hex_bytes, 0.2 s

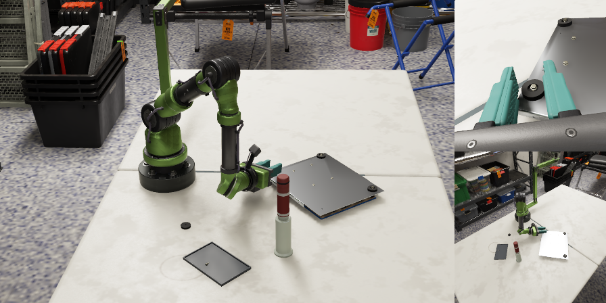R 92 970 1715, 58 20 79, 81 0 -59, 30. Camera 1019, -2 47 88, 100 4 0

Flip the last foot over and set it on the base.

8558047E2800800800AE1
